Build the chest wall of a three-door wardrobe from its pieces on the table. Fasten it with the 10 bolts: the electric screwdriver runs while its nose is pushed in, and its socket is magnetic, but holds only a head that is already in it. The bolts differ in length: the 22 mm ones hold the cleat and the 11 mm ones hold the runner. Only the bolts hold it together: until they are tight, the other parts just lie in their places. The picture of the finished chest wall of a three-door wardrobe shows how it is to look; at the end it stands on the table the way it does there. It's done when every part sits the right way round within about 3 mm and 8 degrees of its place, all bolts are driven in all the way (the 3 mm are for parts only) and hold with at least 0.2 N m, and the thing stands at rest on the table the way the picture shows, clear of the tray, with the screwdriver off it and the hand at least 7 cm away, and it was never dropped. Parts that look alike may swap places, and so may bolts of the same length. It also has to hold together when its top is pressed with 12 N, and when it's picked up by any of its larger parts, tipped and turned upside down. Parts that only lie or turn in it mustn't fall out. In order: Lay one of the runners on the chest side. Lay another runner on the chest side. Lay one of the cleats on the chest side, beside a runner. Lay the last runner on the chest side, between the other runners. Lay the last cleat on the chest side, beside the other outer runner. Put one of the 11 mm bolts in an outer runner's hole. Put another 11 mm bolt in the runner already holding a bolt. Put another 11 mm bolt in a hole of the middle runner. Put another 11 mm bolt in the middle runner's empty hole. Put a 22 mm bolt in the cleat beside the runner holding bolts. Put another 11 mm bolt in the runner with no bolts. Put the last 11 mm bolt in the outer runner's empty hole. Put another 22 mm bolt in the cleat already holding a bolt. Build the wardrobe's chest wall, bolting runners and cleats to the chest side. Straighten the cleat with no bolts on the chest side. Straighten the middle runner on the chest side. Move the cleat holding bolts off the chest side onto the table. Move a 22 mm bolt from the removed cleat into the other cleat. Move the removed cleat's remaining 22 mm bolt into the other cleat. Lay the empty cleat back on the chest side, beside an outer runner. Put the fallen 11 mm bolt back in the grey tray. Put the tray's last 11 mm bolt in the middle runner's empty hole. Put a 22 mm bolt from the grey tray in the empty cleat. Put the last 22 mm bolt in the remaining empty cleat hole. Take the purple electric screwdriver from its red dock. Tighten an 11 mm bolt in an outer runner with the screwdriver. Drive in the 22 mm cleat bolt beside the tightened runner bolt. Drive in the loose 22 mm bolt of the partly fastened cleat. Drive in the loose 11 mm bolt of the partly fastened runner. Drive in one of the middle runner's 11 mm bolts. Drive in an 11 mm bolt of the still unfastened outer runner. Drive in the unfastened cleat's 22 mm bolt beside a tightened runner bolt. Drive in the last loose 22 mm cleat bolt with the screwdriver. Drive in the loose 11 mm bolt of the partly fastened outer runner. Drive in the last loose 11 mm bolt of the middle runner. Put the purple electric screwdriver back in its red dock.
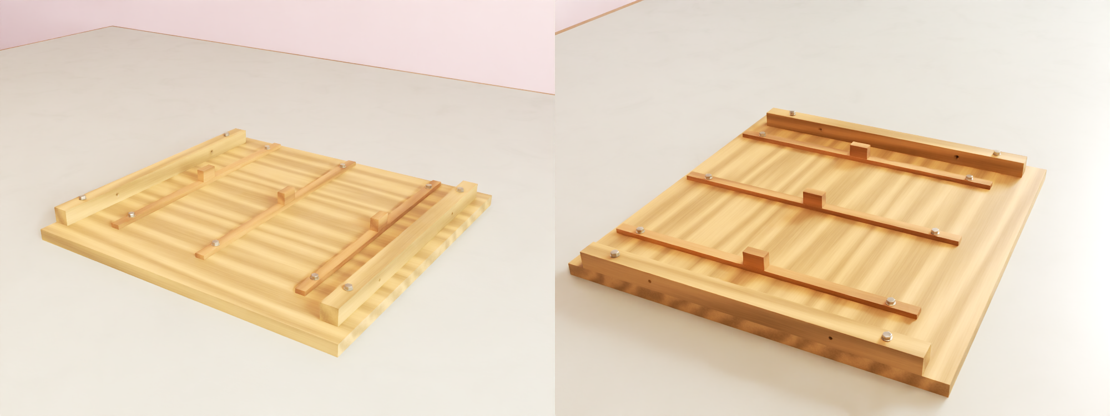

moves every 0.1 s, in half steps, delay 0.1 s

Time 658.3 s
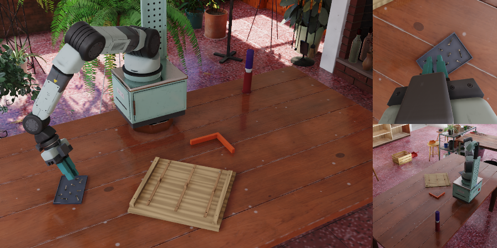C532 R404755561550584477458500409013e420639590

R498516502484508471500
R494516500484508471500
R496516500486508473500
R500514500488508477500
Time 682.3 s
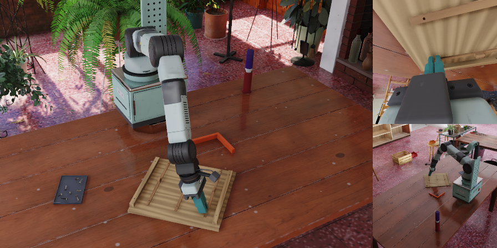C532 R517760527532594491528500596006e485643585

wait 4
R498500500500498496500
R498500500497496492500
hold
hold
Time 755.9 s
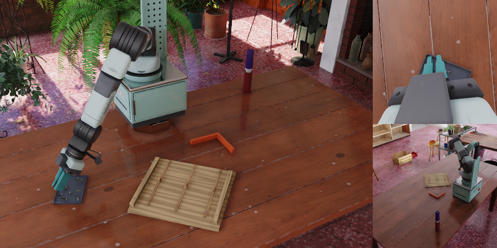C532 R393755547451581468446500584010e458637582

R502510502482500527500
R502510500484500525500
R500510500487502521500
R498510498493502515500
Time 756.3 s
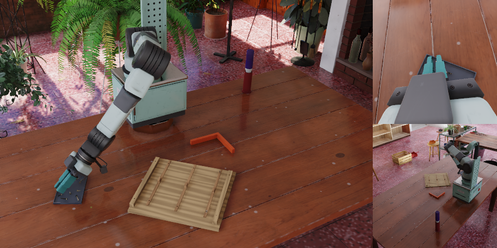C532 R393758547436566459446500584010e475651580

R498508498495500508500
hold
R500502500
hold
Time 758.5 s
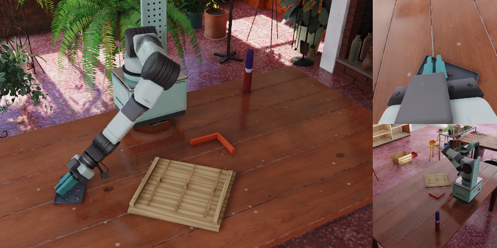C532 R393759547432559457446500584010e481659580

R500502500
R500502500
R500504500
hold
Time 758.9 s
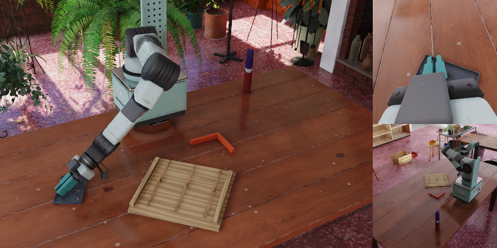C532 R393760547432559457446500584010e481660580

R500502500
R500502500
R502504500
hold
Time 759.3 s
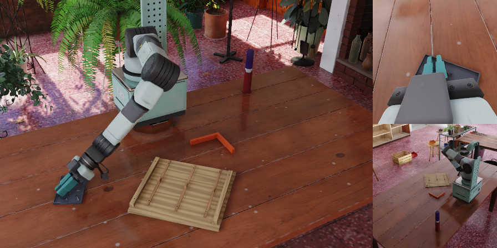C532 R393761547432559457446500584010e481660580

R500502498
R498502500
R500502500
hold
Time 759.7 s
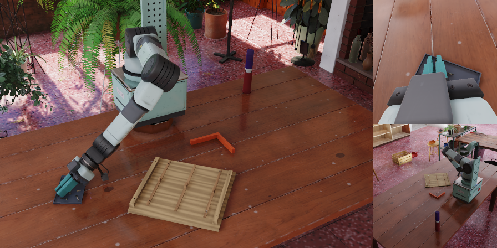C532 R393761547432559457446500584010e481661580

hold
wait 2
Re474480496
hold
R498500500500502500500
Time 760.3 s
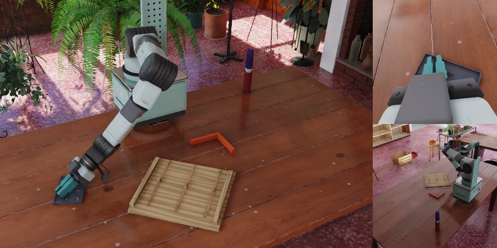C532 R393761547432559457446500584010e479660579

hold
R500502500
R500502500
R500504500
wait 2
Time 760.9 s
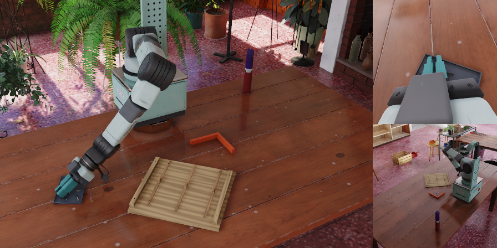C532 R393761547431559457447500585010e478659579

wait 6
R500504502502500498490
hold
hold
hold
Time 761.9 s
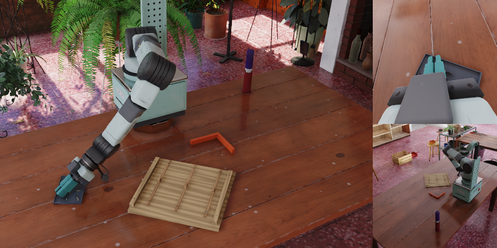C532 R393761547432559457447500585006e477659579

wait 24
R500496502
R502484502
R518468495504502494500
R539456489507508487500
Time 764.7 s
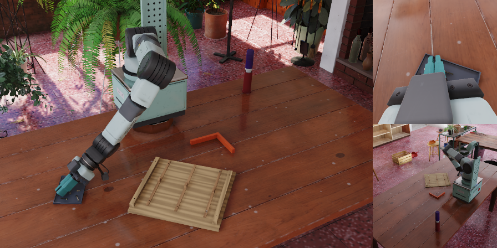C532 R393760547432560457447500585006e477657579

R563458490513512479500
R580470490516516473500
R585480488516516469500
R583488486516516467500
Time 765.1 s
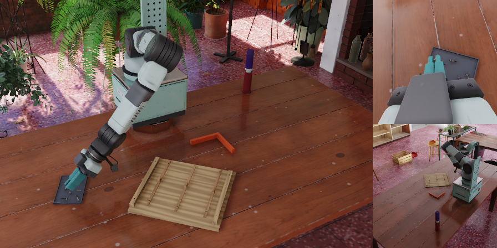C532 R405752545438571467453500588006e484644584

R583490486514516467500
R583490488514516467500
R586492490514516467500
R590494492512516467500
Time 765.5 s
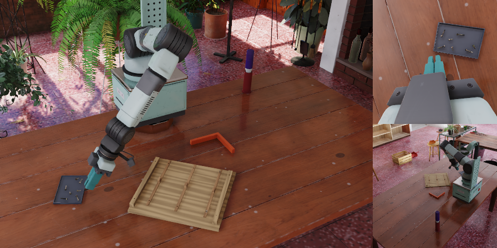C532 R423750543454587482464500593006e491638589

R591496490510516467500
R589498488510516465500
R589498484509516463500
R587500484507516463500
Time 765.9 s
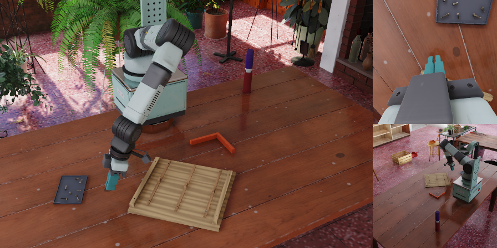C532 R441749541474596494475500597006e492635590

R585502484506518466500
R583504486506516466500
R585506488503516464500
R587508488503516464500e479504491
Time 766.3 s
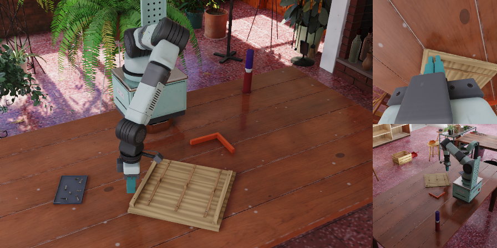C532 R459749537498600500487500599006e487634589

R587512488502516466500
R589518488501516464500
R582524490500516466500
R574530491500514468500
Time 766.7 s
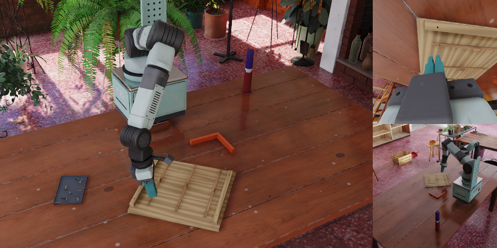C532 R478751535524597501499500600006e483635587

R552530492498510478500
R528526496499506488500
R510516497
R500508498
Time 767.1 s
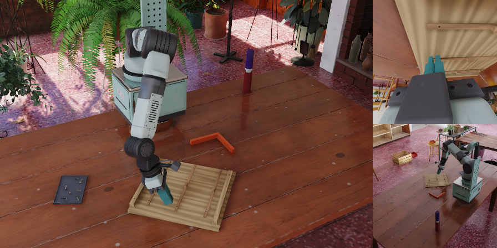C532 R489757533539592498506499600006e479640584

R500504500
hold
hold
hold
hold
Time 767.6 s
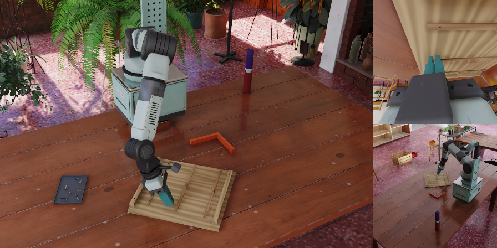C532 R490758533540592498506500600006e479641584

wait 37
R504500500
R512502499
R516504499
R516508497498500498500
R512506495
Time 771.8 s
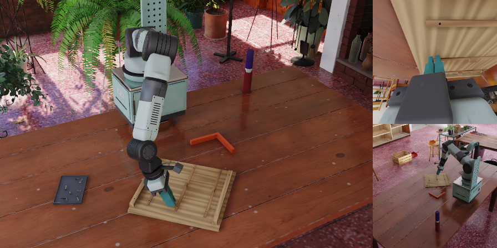C532 R491759533539592498506500600006e480641584

hold
hold
hold
R500500500
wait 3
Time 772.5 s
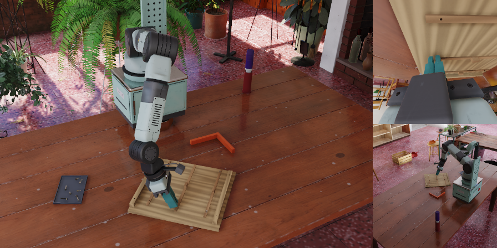C532 R493759533540591497506500600006e480642584

R500500500500500502500
R500500502500500504500
R500498504500500506500
hold
hold
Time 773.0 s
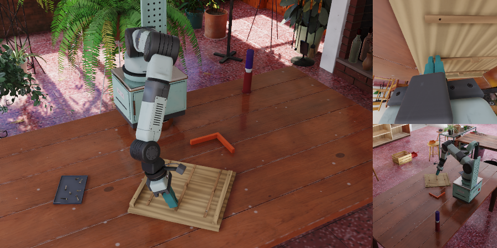C532 R493759533538592497506500600006e482641584

hold
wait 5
R500502500
R500504500
hold
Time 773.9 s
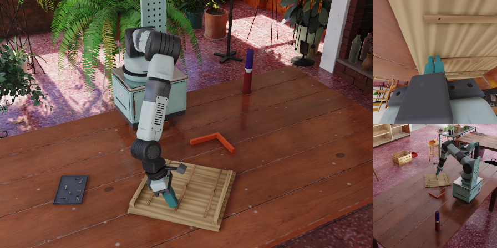C532 R493760533537593497506500600006e482641584

R500502500
R500504500
hold
R500504500
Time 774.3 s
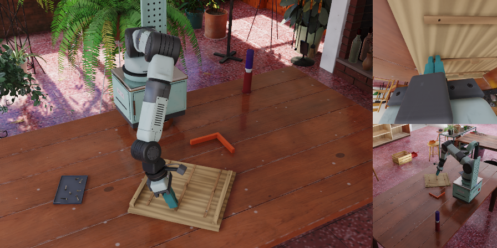C532 R493760533538593497506500600006e482642584

hold
hold
R500502500
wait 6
Re468494494
hold
